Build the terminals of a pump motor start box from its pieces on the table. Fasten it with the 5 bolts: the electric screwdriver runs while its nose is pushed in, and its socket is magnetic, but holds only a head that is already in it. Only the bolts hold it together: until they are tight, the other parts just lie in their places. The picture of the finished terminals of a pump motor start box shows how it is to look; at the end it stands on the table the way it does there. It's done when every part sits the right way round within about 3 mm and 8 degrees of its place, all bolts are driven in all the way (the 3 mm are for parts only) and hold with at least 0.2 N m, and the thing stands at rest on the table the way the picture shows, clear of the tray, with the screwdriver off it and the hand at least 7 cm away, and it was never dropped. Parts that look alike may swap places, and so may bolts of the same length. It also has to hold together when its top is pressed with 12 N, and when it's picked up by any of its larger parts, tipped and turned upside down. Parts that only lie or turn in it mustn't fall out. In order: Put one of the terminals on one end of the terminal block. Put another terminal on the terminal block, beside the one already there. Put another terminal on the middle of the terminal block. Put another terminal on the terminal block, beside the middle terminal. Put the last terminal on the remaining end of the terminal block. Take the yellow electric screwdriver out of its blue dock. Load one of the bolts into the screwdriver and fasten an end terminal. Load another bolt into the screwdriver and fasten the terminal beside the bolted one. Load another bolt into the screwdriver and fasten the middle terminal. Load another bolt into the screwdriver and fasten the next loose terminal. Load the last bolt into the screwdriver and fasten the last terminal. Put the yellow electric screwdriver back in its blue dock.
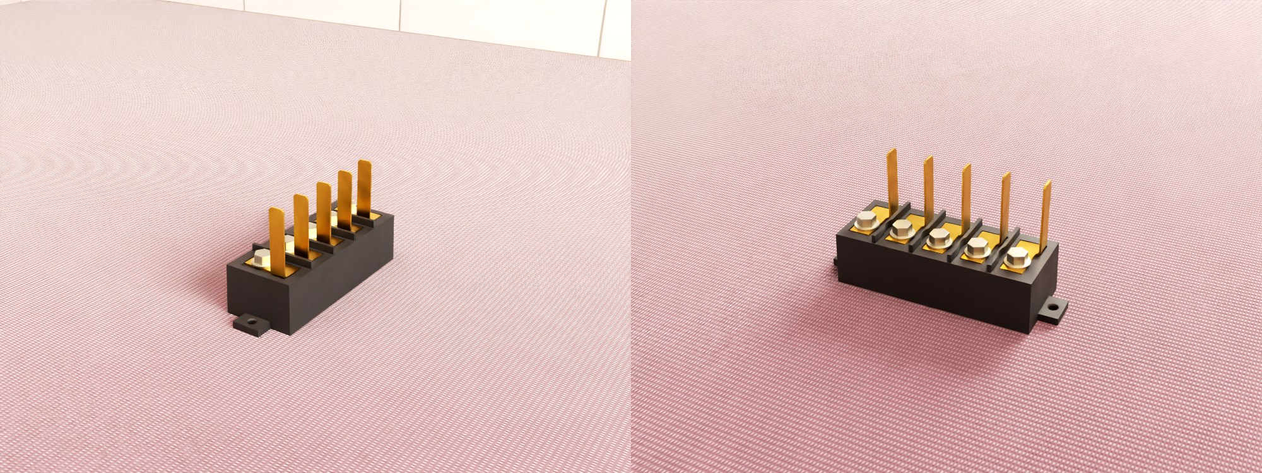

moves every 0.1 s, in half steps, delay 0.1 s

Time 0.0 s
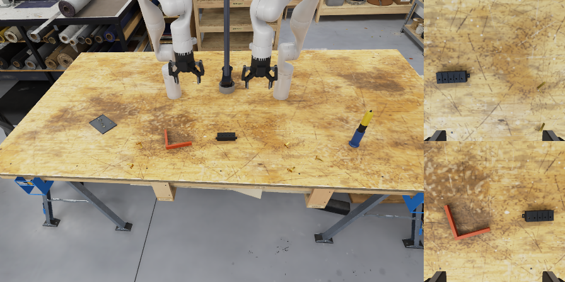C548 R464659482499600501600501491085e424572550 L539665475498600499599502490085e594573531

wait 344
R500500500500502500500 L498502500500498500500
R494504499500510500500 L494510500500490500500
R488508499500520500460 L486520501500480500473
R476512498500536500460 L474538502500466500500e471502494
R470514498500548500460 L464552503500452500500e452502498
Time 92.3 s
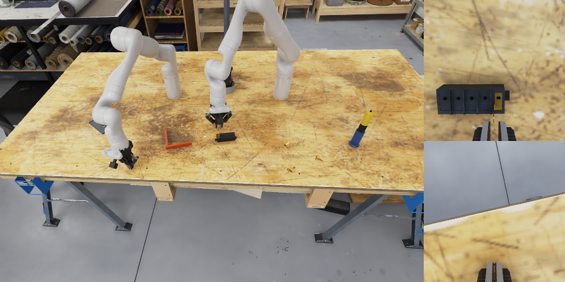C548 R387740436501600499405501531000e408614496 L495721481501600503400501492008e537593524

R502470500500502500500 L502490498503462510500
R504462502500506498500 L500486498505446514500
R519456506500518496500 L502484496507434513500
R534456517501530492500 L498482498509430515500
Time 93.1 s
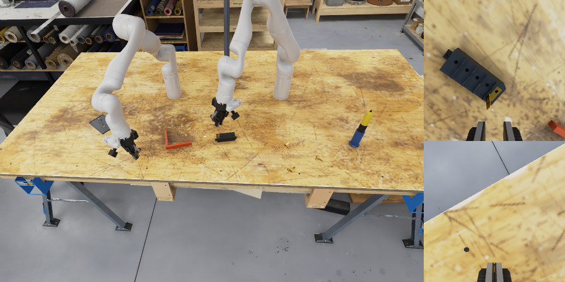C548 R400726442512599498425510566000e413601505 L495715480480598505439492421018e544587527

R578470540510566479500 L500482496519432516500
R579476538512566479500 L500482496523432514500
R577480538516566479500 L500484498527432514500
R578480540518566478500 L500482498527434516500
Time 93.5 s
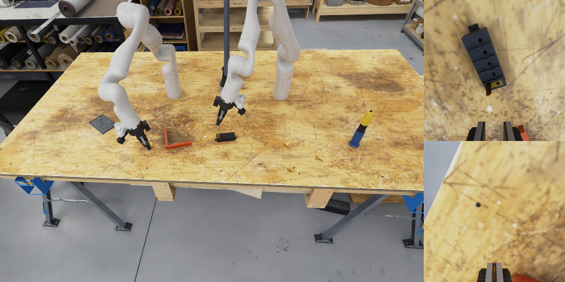C548 R416720450525597496467512593000e418594511 L494712478466594506486502401018e548585527

R578482540520564478500 L502482498527436516500
R575482538522562478500 L500482500531436513500
R575482538524562478500 L500482498535436513500
R575484538526562478500 L498484498535438515500
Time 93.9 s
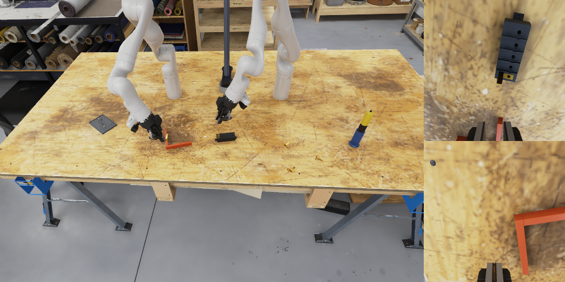C548 R432716458537593496514499599000e423590516 L495708478454588507531523408018e552583527

R576488540528560478500 L500484498537438515500
R576492540530560477500 L500482500539440515500
R578494540532558475500 L502482498541442513500
R577492538534558475500 L500484498543444512500
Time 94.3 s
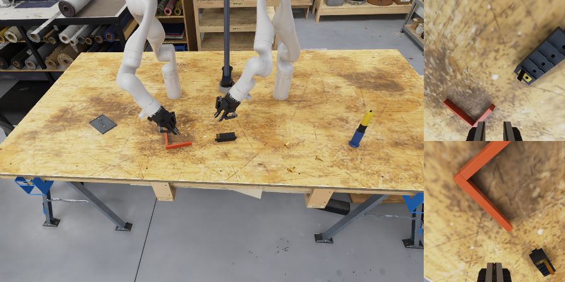C548 R450714467551586495556471577000e426587520 L495704477441580506565552446018e555583525

R575494536536556477500 L498484498543448512500
R579498536538554477500 L502486496539452513500e503504490
R577504538540552477500 L502490498529464510500
R575510538542550474500 L500494500519478506500
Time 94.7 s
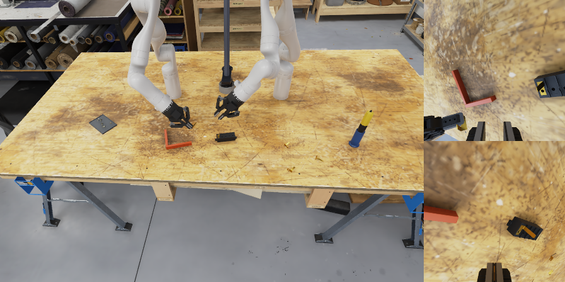C548 R464713474561579495572447544000e430587521 L496702476433574506572567483018e556583523

R571510538540546477500 L500496500510490503500
R563510537538542479500
R546506528529530484500 L500500500
R527504516519520488500
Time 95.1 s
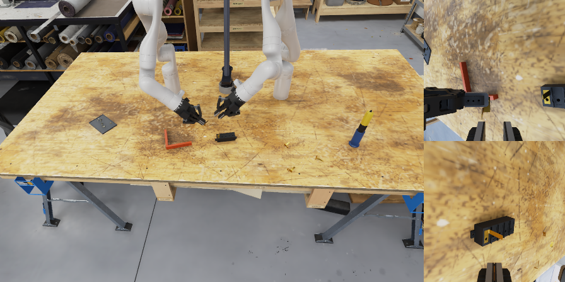C548 R478715482571570494570429502000e432589518 L496701476431572506572569493018e556583523

R513502507
hold
hold
hold
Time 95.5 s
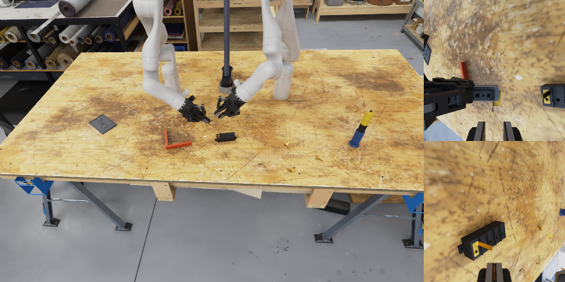C548 R480715483573568494567426494000e432589517 L496701476431572506572569492018e556583523

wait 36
L498502500
L494506500
L488510501498498500500
L482516503
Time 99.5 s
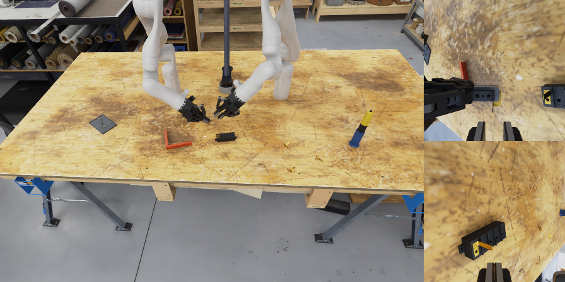C548 R480715483573568494568426494000e432589517 L494702476431572505572569492018e555584523

L478522504498498500500
L478524504
L480520502
L484516501
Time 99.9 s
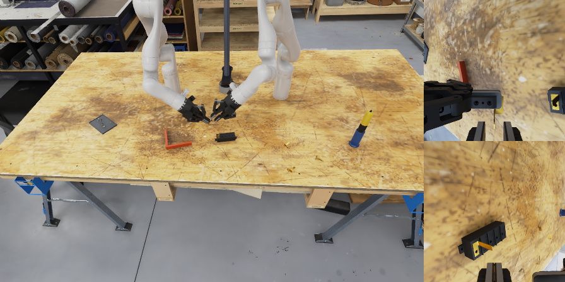C548 R480715483573568494568426494000e432589517 L490707477431572504572569492018e552586521

L484514501
L488512501
L494508499498500500482
L498504500
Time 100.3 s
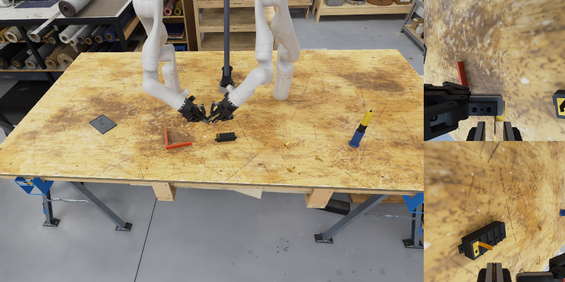C548 R480715483573568494568426494000e432589517 L488709477431572504572569492018e550587520

hold
L500500500
hold
hold
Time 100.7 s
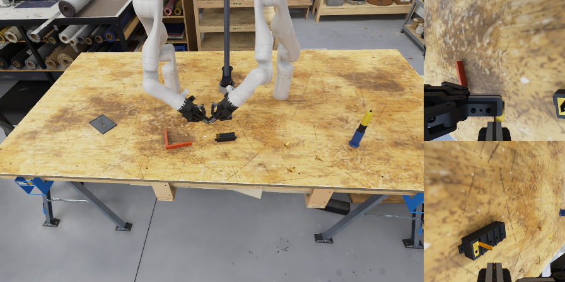C548 R480715483573568494568426494000e431589517 L487709477431572504572569492000e550587520

hold
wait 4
Le537494481
hold
hold
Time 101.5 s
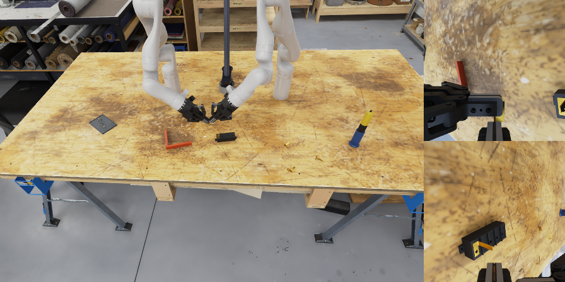C548 R480715483573568494567426494000e431589517 L487709477431572504572569492000e554586518

hold
hold
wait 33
R500500500500500500514
R500500500500500500504
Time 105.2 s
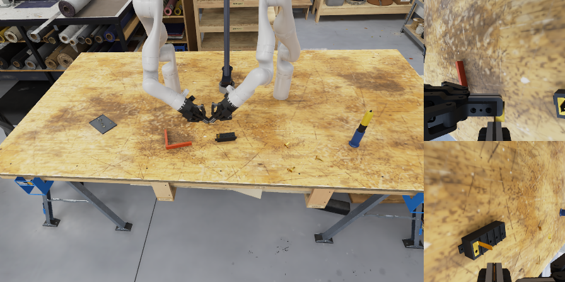C548 R480715483573568494568427494018e431589517 L487709477431572504572569492000e555586517

hold
hold
hold
R496496500
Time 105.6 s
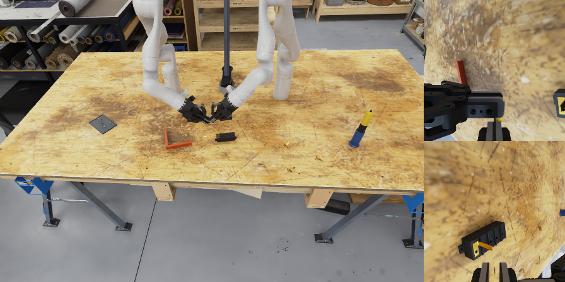C548 R480715483573568494568426494010e432589517 L487709477431572504572569492000e555586517

R492492501
R482484501
R472478502498498502500
R462474503491490509500 L500500500494506499500
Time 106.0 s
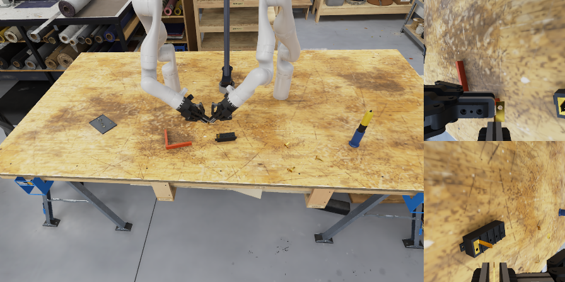C548 R476712484572569494568427496010e430587520 L488709477431572504572569491000e555586517

R456476506481478518500 L502502500488516495500
R452478508472466526500 L504502502475530492500
R451480508467458533500 L508502501465542489500
R451482508467452537500 L510502501461550487500
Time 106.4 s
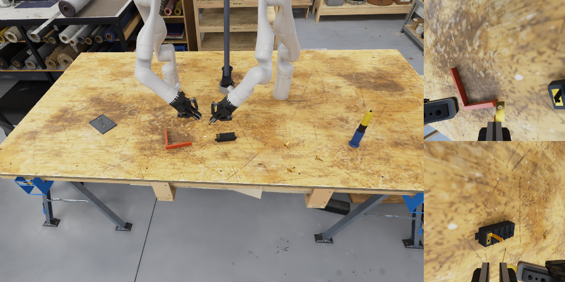C548 R467708485562578495577440522010e430580531 L488710477435576505571562467000e554586519

R448486506467448539500 L512504501459556485500
R446488506471444539500 L512506503461558485500
R444490507473442538500 L510506501461560485500
R446492506477442538500 L512506501463560485500
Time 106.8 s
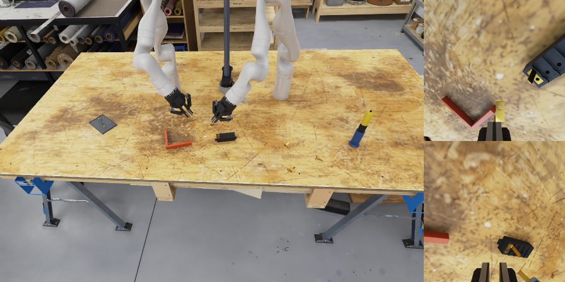C548 R456705486541591496572470562010e433575542 L490710478446584506553540425000e553585522

R447494508481440538500 L510506501465562485500
R446496506485438537500 L510506501467562485500
R446498506489438537500 L510508501469564485500
R449502508493440537500 L512508503473564486500
